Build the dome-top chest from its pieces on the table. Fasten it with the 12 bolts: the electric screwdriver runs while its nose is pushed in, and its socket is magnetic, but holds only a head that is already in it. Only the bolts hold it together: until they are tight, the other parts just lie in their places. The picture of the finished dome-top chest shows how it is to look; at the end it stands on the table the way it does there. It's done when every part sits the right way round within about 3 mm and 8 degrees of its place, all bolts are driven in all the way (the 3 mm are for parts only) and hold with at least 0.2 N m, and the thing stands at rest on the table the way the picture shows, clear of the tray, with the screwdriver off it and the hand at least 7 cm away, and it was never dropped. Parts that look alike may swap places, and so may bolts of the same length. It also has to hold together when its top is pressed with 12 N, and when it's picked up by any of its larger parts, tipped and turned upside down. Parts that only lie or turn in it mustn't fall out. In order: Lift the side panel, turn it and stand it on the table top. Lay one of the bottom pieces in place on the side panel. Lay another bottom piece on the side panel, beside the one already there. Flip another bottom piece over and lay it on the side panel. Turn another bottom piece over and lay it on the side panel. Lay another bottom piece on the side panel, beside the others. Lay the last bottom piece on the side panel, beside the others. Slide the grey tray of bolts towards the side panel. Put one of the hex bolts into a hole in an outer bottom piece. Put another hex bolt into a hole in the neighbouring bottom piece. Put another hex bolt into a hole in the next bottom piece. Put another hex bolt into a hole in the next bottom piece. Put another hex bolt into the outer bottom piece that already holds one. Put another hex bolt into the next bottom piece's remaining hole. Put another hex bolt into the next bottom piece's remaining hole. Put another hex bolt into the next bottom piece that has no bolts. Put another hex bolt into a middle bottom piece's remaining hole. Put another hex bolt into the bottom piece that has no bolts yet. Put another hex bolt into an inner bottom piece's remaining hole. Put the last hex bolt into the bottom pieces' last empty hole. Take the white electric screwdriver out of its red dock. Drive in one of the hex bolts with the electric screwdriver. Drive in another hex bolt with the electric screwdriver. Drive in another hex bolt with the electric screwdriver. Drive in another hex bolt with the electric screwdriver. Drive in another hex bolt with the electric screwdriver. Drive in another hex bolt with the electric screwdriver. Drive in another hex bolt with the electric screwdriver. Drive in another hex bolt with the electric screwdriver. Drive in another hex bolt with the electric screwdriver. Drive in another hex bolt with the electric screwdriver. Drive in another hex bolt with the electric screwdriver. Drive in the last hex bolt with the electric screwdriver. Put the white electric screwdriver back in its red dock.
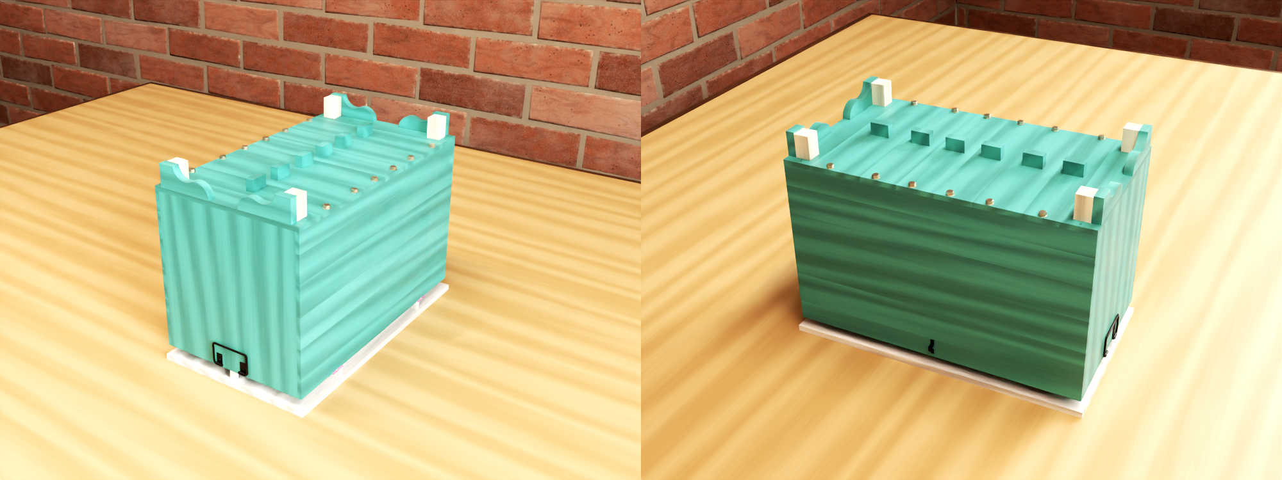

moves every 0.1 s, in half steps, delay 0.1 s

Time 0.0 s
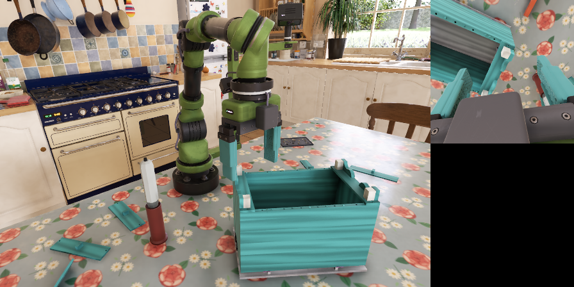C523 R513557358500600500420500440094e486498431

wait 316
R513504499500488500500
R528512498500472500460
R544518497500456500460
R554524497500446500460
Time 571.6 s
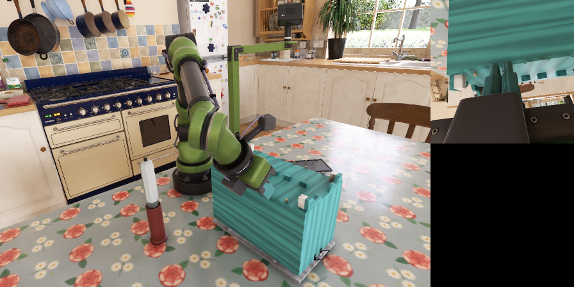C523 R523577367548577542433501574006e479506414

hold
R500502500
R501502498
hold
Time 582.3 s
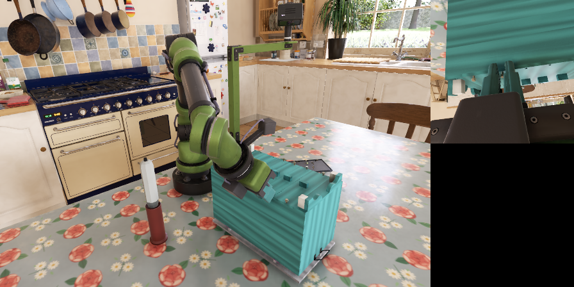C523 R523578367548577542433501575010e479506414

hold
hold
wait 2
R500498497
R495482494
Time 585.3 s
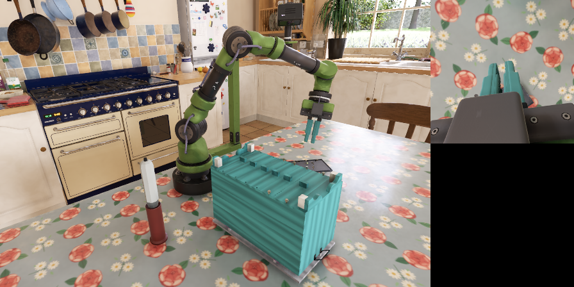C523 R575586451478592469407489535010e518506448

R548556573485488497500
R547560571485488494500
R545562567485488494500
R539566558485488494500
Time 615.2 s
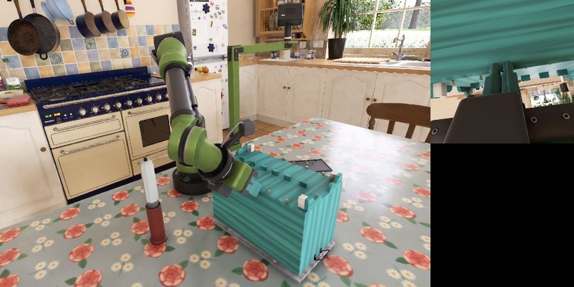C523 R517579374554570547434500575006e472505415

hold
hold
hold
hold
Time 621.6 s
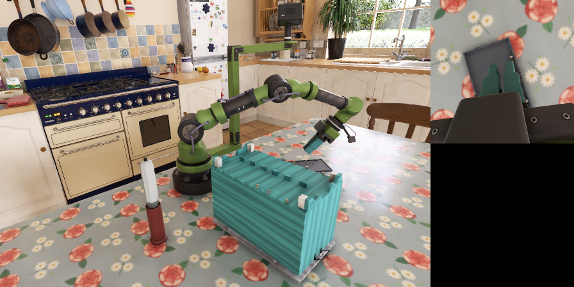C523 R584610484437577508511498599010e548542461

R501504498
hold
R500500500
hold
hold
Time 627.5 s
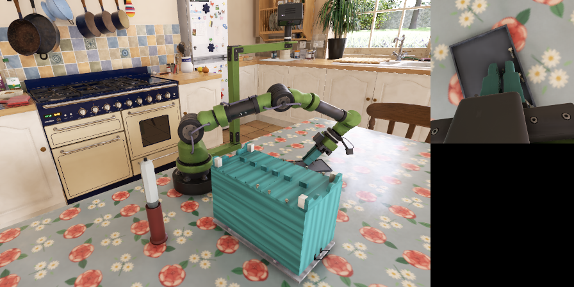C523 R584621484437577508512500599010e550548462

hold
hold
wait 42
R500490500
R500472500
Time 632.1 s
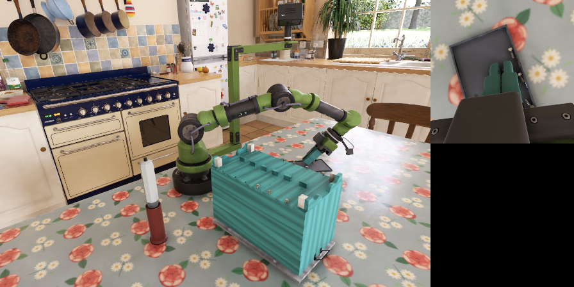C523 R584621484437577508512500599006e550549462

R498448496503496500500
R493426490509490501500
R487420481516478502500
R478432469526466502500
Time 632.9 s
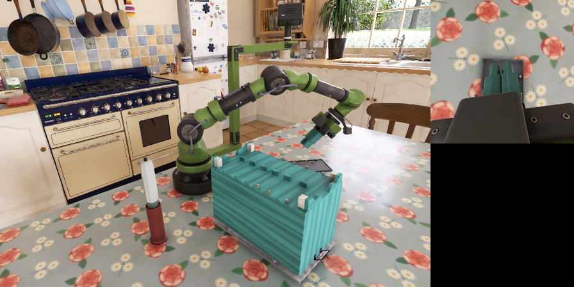C523 R577597473433574502470471591006e543531455

R472476460531448505500e482474477
R472476460531448505500
R471476462531446508500
R473478463531446508500
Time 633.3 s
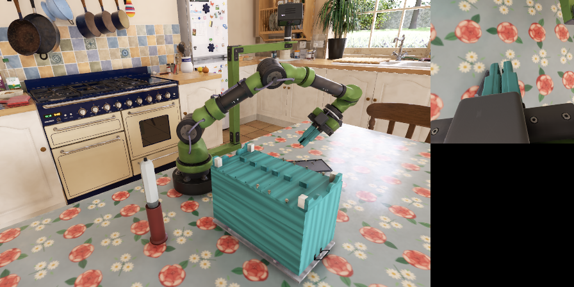C523 R572592465431572494444453568006e540527452

R474478461531448508500
R476478462531448508500
R477476463532448511500
R477476463532448514500
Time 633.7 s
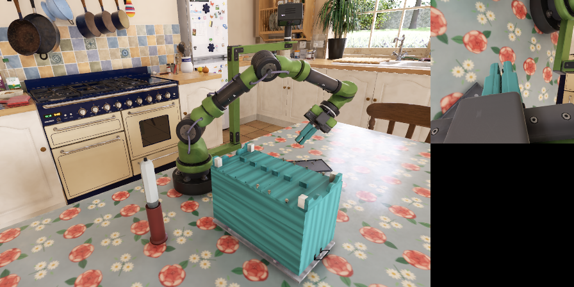C523 R566588457431571483428437530006e535521450

R477476463532448514500
R477476463532448514500
R479476465532448514500
R479476465534448515500e471476489
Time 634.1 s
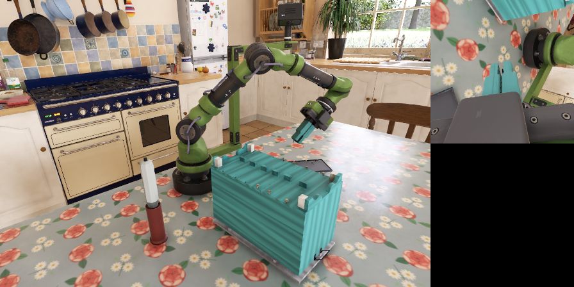C523 R561582449433569473432428486006e530515448

R480476463534448515500
R482474464533450516500
R482474464533450516500
R482476464533450516500
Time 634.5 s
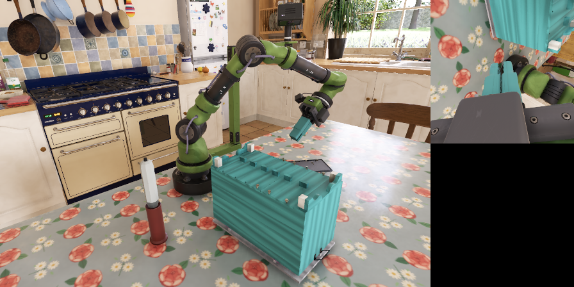C523 R557577442437569465453430446006e524510446

R480476466534448518500
R480476466533448519500
R481476469533450519500
R481478469534450518500
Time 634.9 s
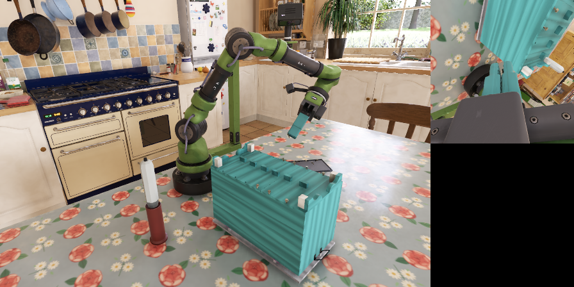C523 R553571433443571458493445417006e514503446

R481482469534450518500
R481484469533450519500
R479488467533450519500
R478492466533450519500
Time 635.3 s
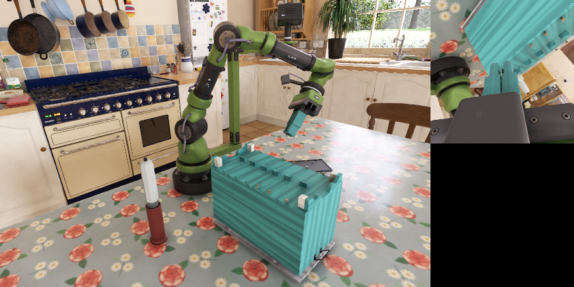C523 R549568427448574456527466410006e507500446

R473504466532452521500
R469520465532454521500
R468530466527464517500
R472534474518478513500
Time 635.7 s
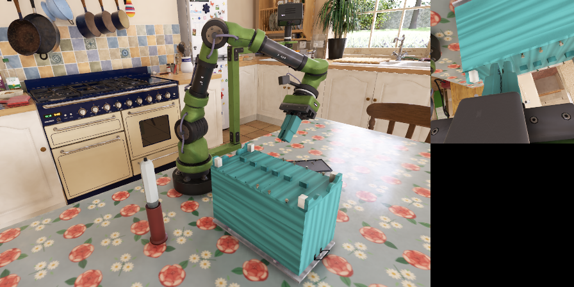C523 R543570419452576457560493421006e499497446

R480528483509488509500
R490514493
R497504498
hold
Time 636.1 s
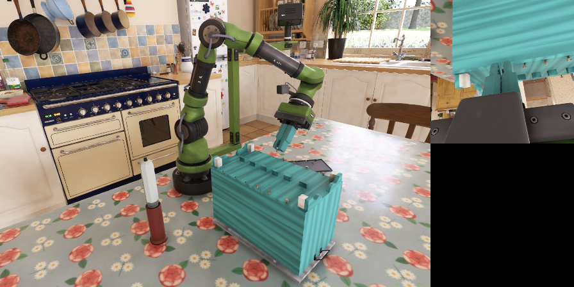C523 R540575416452576457567501426006e498497445

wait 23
R498500499
R490504490
R483506483
R486508485
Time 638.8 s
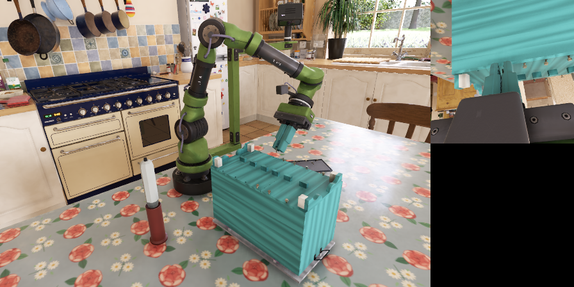C523 R539575416452576457567500425006e497497445

R493508492
R497506498
R498504499
hold
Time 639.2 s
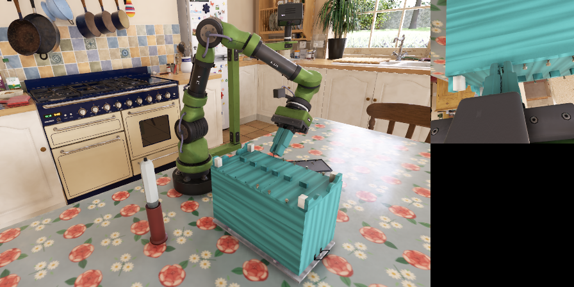C523 R537577413452576457567500425006e496496445

R500502500
R499502502
hold
R498500499
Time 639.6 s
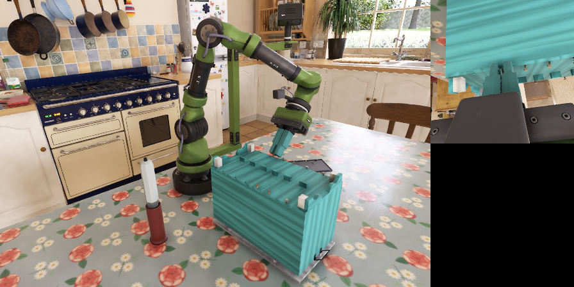C523 R537577413452576457567500425006e497496445

hold
R500502497
R504502498
R503502500
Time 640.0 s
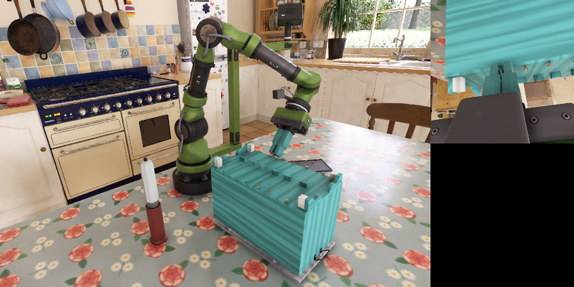C523 R537577413451576457566500425006e497496445

R500502503
hold
R498502503
R497502500
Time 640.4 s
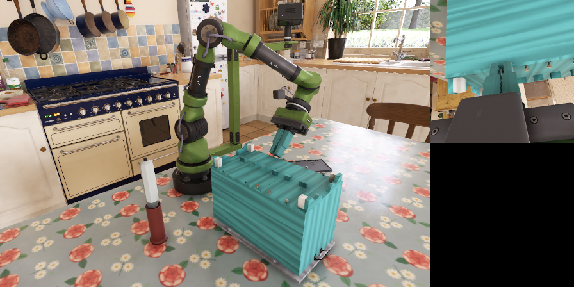C523 R537578413452576457567500425006e497496445

R498500499
R500500497
hold
R501502498
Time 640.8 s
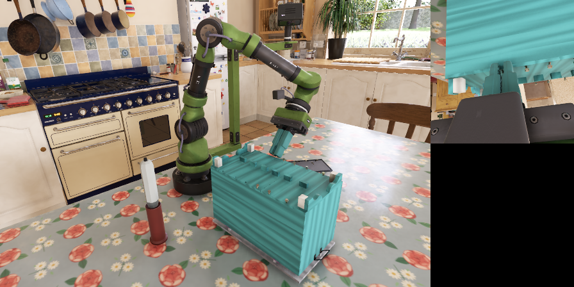C523 R537578413452576457567500425006e496496445

R503502500
R500504500500500500500
Re499502492
hold
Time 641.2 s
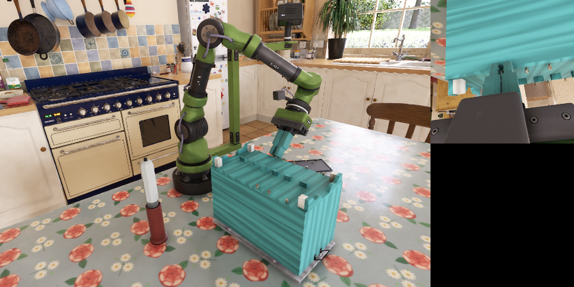C523 R537578413452576457566500425006e497496444

R500502500
hold
hold
hold
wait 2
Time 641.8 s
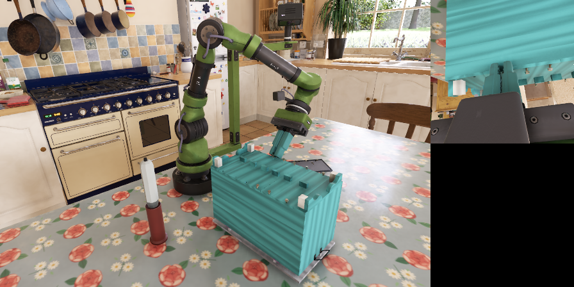C523 R537579413452576457566500425006e497497443

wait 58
R500500500500500500514
R500500500500500500504
hold
hold
hold
hold
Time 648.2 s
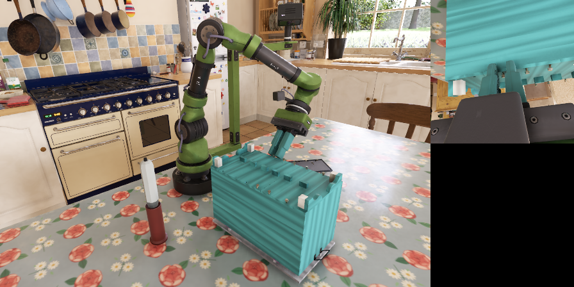C523 R537579413452576457566500425020e497497443

hold
hold
hold
hold
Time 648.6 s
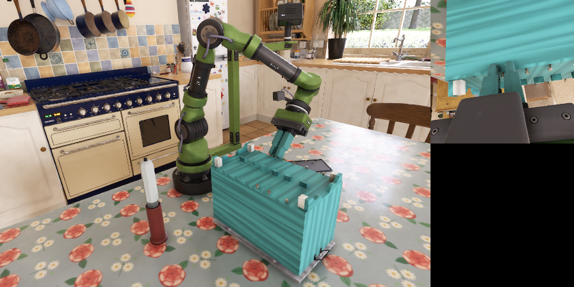C523 R537579413452576457566500425010e497497443

hold
hold
hold
hold
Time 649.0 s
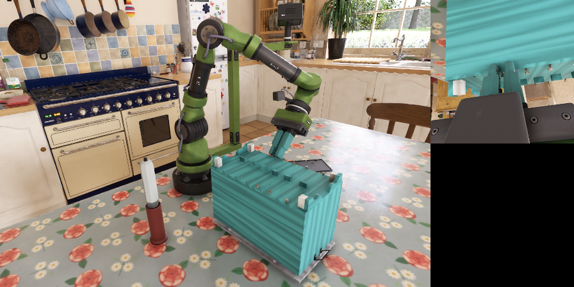C523 R537579413452576457566500425010e497497443

hold
hold
hold
hold
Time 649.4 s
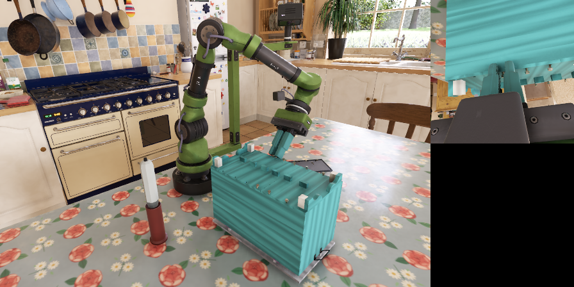C523 R537579413452576457566500425010e497497443

R503490502
R508474506
R517456515498502499500
R528442526493508492500
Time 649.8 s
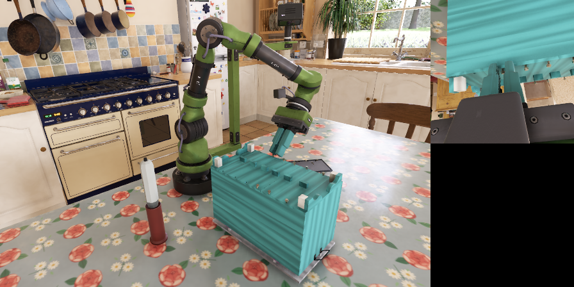C523 R537576414452576457566500425010e496496444

R540446540486516485500
R551468549479524477500
R553492553474530474500
R551508552474534471500
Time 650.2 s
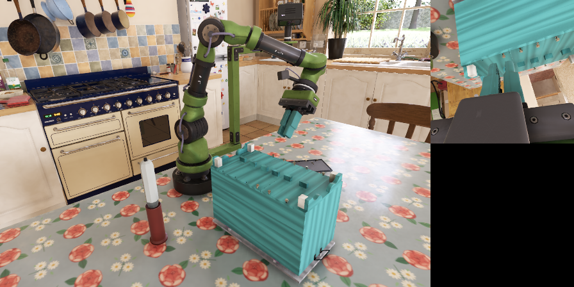C523 R547566423456577455554483418010e500497446

R549518551475534469500
R548522553476532468500
R545524553479532467500
R545528550480532466500
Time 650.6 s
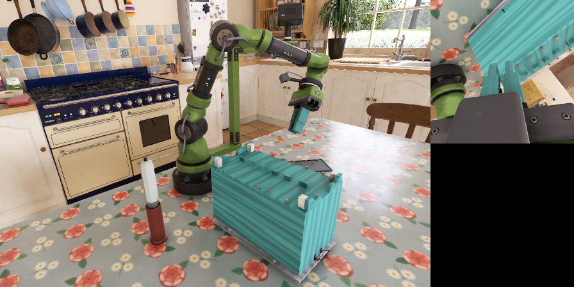C523 R556569433461578452530461413010e506499447

R545530550483532465500
R542532551483532465500
R542532551484532464500
R539534551487534463500
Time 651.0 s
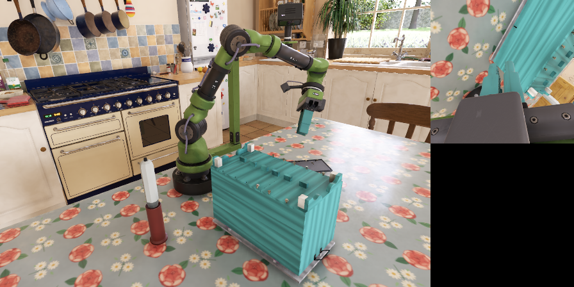C523 R565575445469581449498446416010e514503448

R539534551490534463500e535522506
R539536551490532463500
R539536551491532461500
R538536550494534461500
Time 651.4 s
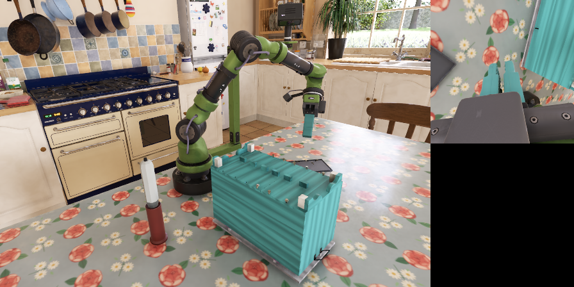C523 R574583456479583449463445425010e522508451

R538536550496534462500
R535538550497534460500
R533538549497534460500
R533538549500534460500
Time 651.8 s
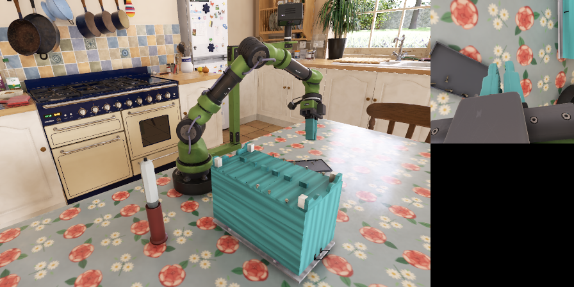C523 R581591467490586450432457441010e528512455

R533542549500532460500
R530544547500532460500e527528517
R526548542498532462500
R523554537499532464500
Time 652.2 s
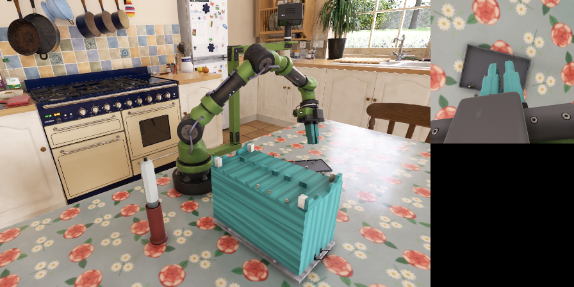C523 R589601478504586450409483463010e535519461

R516554526496526472500
R509548511494518481500
R503536502495510489500e516524502
R501518498
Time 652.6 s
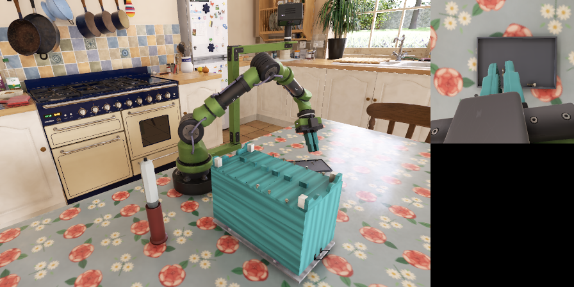C523 R592610483510584446402498479010e538525465

hold
R499500502
hold
hold
hold
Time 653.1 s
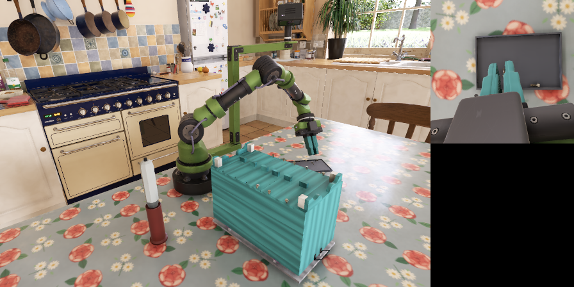C523 R592613483511583445402500480010e540526465

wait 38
R500502500
R501514498
R502526497
R501530498
R500528500
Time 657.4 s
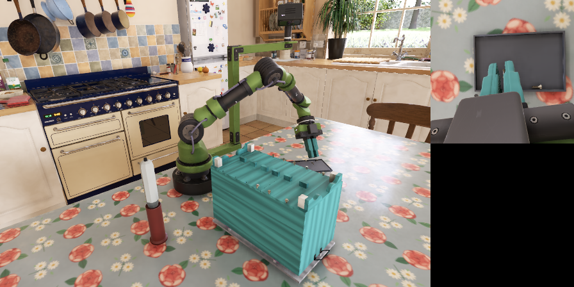C523 R592616482511583445402500480010e540528465

R500520500
R502514501
R502510501
R501506498
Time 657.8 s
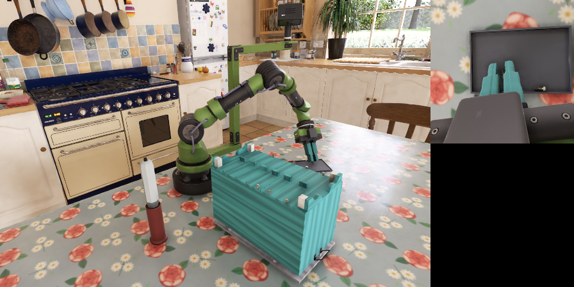C523 R592620483511583445402500480010e542530465

R501504498
hold
hold
R500500500500500500490
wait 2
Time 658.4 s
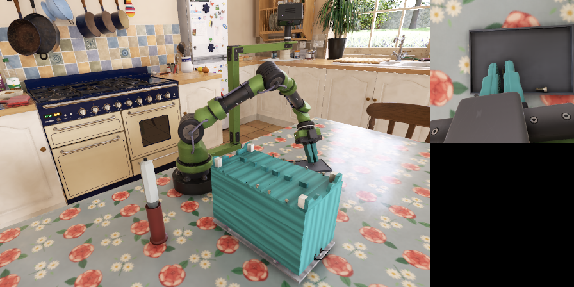C523 R592621483511583445402500480010e542531465

hold
hold
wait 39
R500488500
R501468498
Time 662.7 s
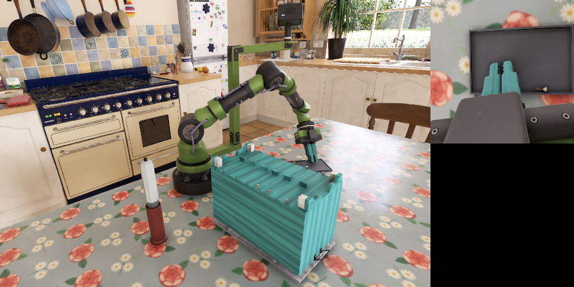C523 R592621483511583445402500480006e542531465

R498442493502502501500
R489420485503504502500
R478412469506508505500e460444466
R465416452509512509500
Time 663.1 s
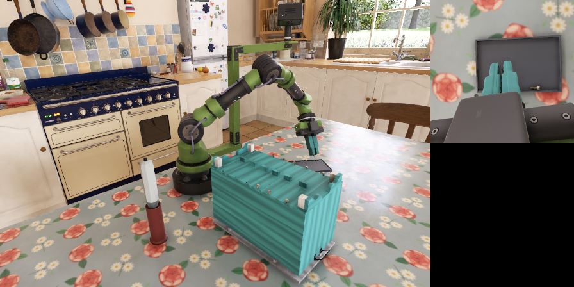C523 R591610481510584446402500481006e538524463

R454426437509516511500
R449434431511518513500
R447442427512520511500
R446446425513520509500e437458454
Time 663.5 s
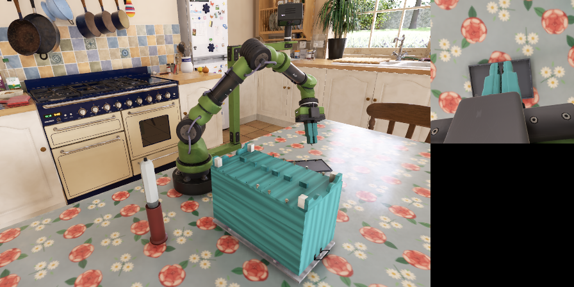C523 R583593469499588452401494491006e527512453

R443450426515520511500
R440454423516522509500
R440458423517522507500
R440460423518522506500
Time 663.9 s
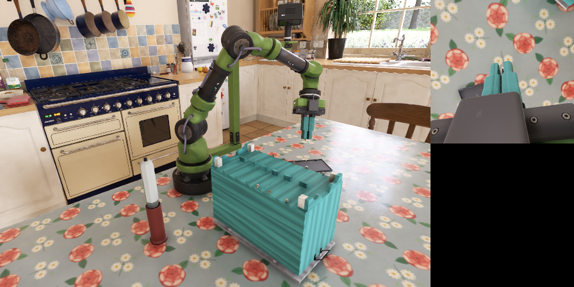C523 R571583452486592463401488505006e512503444

R440462423519524504500
R440464423519524501500
R438468425521524498500
R437470427522524497500
